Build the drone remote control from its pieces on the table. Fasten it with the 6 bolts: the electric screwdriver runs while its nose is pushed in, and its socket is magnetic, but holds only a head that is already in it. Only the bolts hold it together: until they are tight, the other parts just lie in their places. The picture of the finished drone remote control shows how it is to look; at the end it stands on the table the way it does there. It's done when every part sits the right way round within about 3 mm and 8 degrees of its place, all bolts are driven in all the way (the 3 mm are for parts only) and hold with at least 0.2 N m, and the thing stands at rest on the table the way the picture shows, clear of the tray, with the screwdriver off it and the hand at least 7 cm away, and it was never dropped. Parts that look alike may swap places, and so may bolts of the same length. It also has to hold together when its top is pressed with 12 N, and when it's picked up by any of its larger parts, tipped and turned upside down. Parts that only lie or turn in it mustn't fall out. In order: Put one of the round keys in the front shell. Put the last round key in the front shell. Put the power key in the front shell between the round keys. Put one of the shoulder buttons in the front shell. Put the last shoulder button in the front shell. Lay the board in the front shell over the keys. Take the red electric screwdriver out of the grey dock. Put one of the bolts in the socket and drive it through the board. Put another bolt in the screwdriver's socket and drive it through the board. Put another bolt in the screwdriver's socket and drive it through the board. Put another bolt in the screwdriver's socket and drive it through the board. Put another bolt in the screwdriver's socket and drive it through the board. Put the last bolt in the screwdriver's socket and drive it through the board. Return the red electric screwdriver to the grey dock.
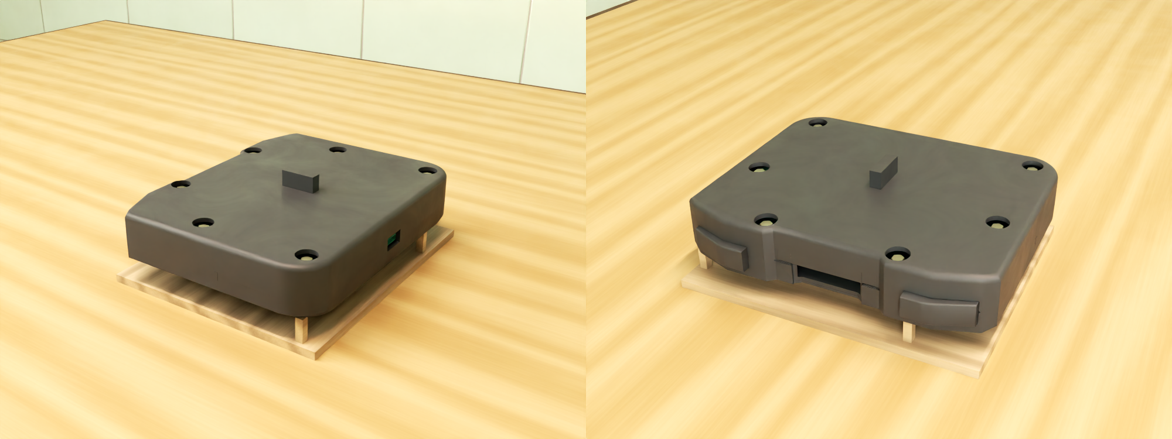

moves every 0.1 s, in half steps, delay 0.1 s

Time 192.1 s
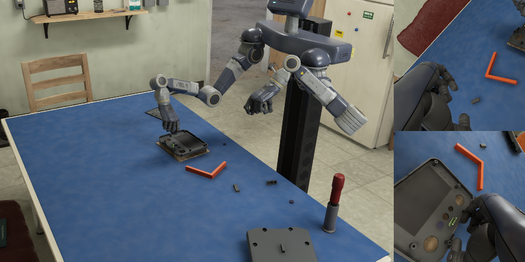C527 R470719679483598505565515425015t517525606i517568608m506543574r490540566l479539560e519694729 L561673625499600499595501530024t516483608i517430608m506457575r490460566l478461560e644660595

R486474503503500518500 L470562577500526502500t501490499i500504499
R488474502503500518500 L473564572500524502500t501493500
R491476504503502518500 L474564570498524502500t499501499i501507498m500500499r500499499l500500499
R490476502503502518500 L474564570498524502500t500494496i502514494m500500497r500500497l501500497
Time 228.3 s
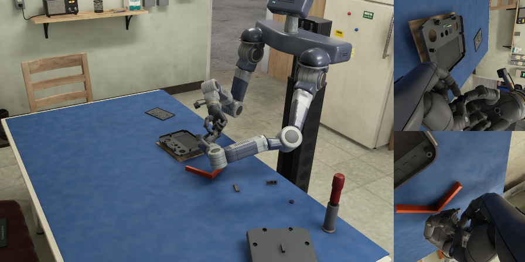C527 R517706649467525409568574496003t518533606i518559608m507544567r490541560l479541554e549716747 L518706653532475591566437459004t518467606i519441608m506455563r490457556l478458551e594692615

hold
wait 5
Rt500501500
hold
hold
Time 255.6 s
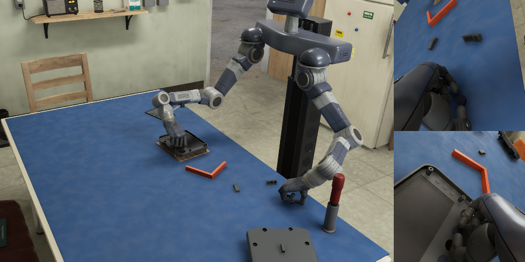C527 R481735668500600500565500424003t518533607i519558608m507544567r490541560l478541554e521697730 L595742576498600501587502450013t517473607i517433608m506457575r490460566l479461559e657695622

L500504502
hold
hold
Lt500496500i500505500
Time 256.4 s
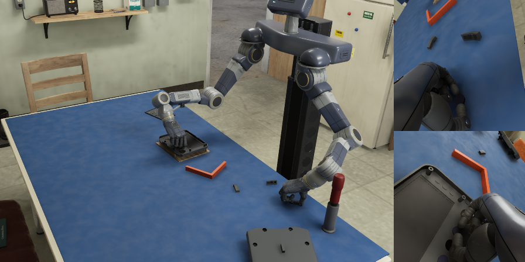C527 R481735668500600500565500424003t518533607i519558608m507544567r490541560l478541554e521697730 L595743576498600501587502450007t517469607i518438608m506457575r490460566l479461559e657695622

Lt500500499i500502499m500500499r500500499
Li500502498m500500497r500500497l500500498
Lt501498498i501505498
Li501504499m500500497r500500497l500500497
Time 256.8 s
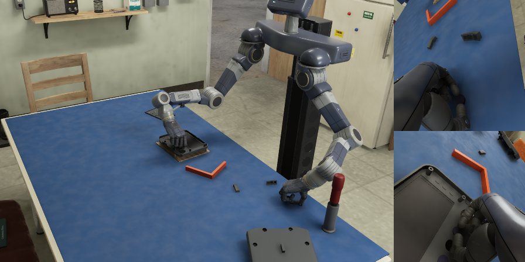C527 R481735668500600500565500424003t517533607i519558608m507544567r490541560l478541554e521697730 L595743575498600501587502450007t517470606i518439608m506457573r490460565l479461558e657695622

L500498502m500500497r500500497
Rt500501499 Lt500499500m500500497l500499498
Lm500500497r500499498
Ll500499499
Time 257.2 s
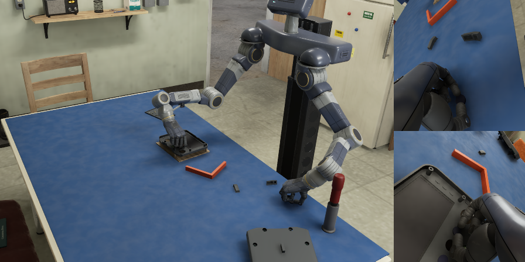C527 R481735668500600500565500424003t517533607i519558608m507544567r490541560l478541554e521697730 L595742575498600501587502450005t518468606i519440608m506457569r490460561l479460555e657695622

Lr499499499
Ll500500499
hold
Lr500500499
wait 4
Lt500498499i500503499
Lt500498500
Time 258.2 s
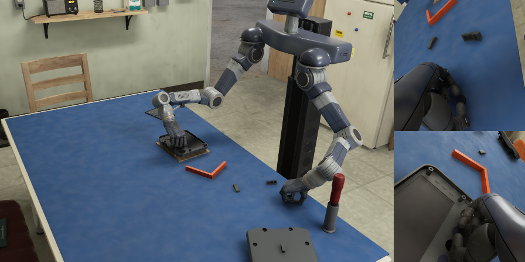C527 R481735668500600500565500424003t517533607i519558608m507544567r490541560l478541554e521697730 L595742575498600501587502450004t518468606i519441607m506457568r490459560l478460554e657695622

hold
hold
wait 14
Ri500497498
Ri500499499
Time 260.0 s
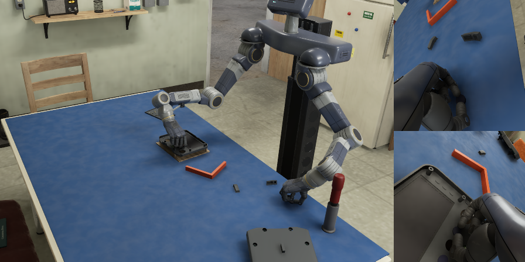C527 R481735668500600500565500424003t517533607i519558608m507544567r490541560l478541554e521697730 L595742575498600501587502450004t518467606i518441608m506457568r490459560l478460554e657695622

Rt500499500i500501500
Rt500498500i500502500
Rt500496500i500504500
Rt500492500i499510500m500500503r500500502l500500502
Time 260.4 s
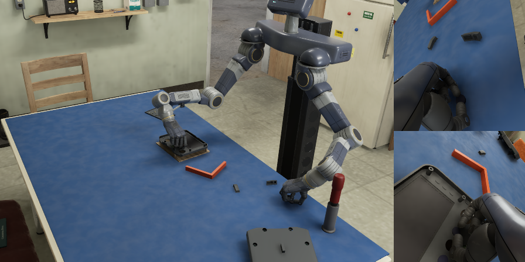C527 R481735668500600500565500424005t517531607i518559608m507544567r490541560l478541554e521697730 L595742575498600501587502450004t518467606i518441608m506457568r490459560l478460554e657695622

Rt500495500i499508500m500500505l501498503
Rm500500505
R500498502m499500504r500500502l501499503
R500496502l500500502 L500498502
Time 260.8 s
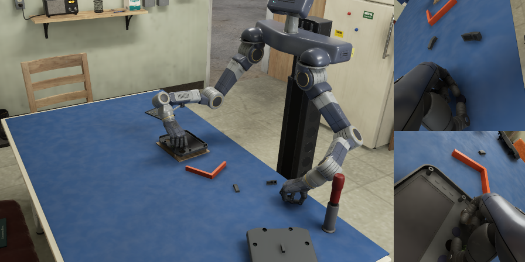C527 R481735668500600500565500424015t517525607i517568608m507544572r490541562l479539557e521697730 L595742575498600501587502450004t518467606i518441608m506457568r490459560l478460554e657695622

R500494502r500500502 L500496502
R500490502r500500502l500500501 L500490502
R500484502 L500484502
R501478504r500499501 L495476507
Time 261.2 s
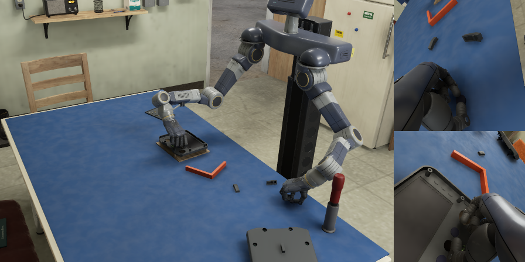C527 R481734668500600500566500424015t517525607i517568608m506544574r490541565l479539559e521697730 L595741575498600501587502450003t518467607i518441608m506457568r490459560l478460554e657695622

R499474504r500499501 L488470512500502502500
R492470501500500502500 L471468528498504502500
R488468500501500506500 L449470542496506503500e494504501
R486468503501502506500 L435476555496506503500
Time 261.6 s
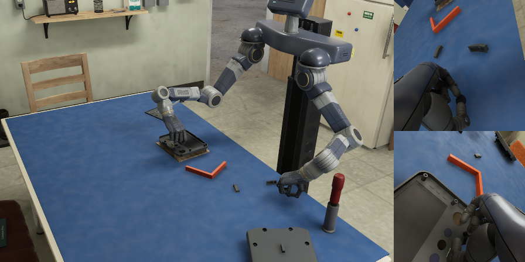C527 R480728668499600500565501424015t517525607i517568608m506544574r490540566l479539559e520695730 L590735579497600500586502449003t518467607i518441608m506457568r490459560l478460554e657695622

R486470503501502506500 L430480560496506503500
R485474505501502508500 L428484562496508503500
R485476505501502508500 L430484562496508503500e479510494
R486476503501502508500 L429482564496508503500
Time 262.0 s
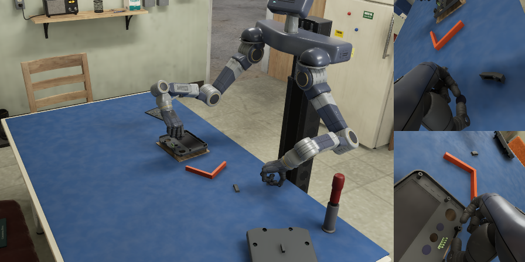C527 R477722668493600502564506423015t517525607i517568608m506544574r490540566l479539559e518693729 L575731592496600497583502444003t518467607i518441608m506457568r490459560l478460554e653698623

R488476502501500508500 L427484565496508503500
R489478504499500506500 L427488565497508505500
R487478505499502506500 L431492566497508505500e465506488
R486480503501502508500 L429492568496508503500t499499499
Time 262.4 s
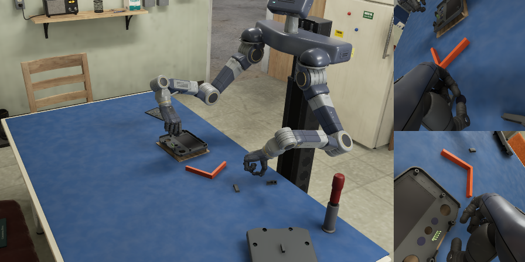C527 R473717669488599502563509423015t517525607i517568608m506544574r490540566l479539559e516691729 L558728605493600495579502439003t518467607i518441608m506457568r490459560l478460554e647700621

R488480500501502508500 L425490567496508503500
R488480500501502508500 L425490567497506505500
R488480500501500508500 L427490569497506505500
R486480503501500506500 L429492568497508505500t500499499e443492478
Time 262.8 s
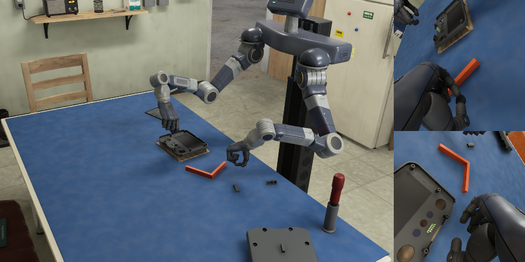C527 R470713669482598504561514422015t517525607i517568608m506544574r490540566l479539559e515689728 L542727620491599493576502435003t517467607i518441608m506457568r490459560l478460554e637700617

R487480505501502506500 L431494566495508505500
R486480503500502508500 L428498562494508503500
R488480500500502508500 L426498559496508503500
R486480501501502506500 L426498559497508505500
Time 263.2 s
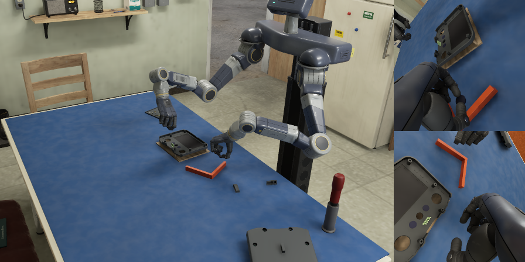C527 R467709669477597504560518422015t517525607i517568608m506544574r490540566l479539559e513687728 L526726634489599490571501430003t518467607i518441608m506457568r490459560l478460554e623698613

R486480501501500506500 L427498558497508505500e426480494
R486480501501500508500 L427496556497506505500
R486480501501502508500 L427494558497506505500
R486480499501502506500 L426496561497508505500
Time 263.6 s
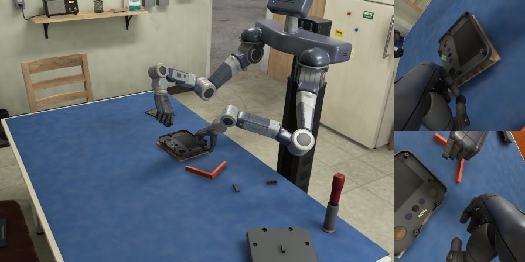C527 R463705669472596506558522422015t517525607i517568608m506544574r490540566l479539559e511684727 L509726646486598489567501426003t518467607i518441608m506457568r490459560l478460554e606694612

R487480498501502506500 L426496561495508505500
R488482500500502508500 L430498560494508503500e420470519
R488480502500502508500 L433498557496508503500
R488480500501500506500 L434502559497508505500
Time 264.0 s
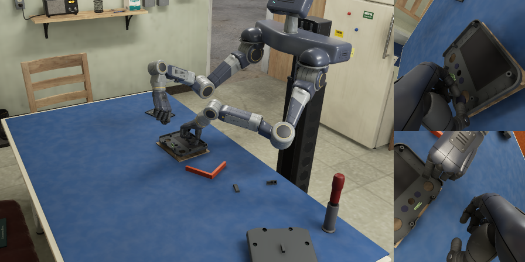C527 R459701668467594507556525421015t517525607i517568608m506544574r490540566l479539559e510681726 L493725660483598487562500422003t518467607i518441608m506457568r490459560l478460554e588689615

R489482498501500506500 L434510559497508505500
R491486498501502506500 L444522549497506505500
R494490499 L458532536
R498494500500500502500 L477532519498502502500
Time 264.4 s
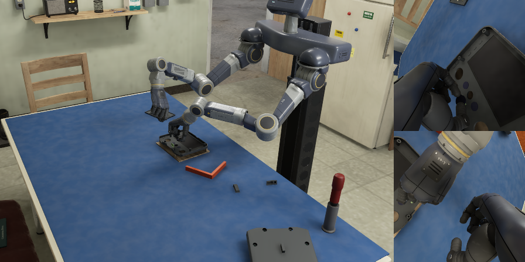C527 R456697668464593508554528420015t517525607i517568608m506544574r490540566l479539559e508678726 L479729672481597486558499419003t518467607i518441608m506457568r490459560l478460554e574684624

L495526505
L504516499
hold
hold
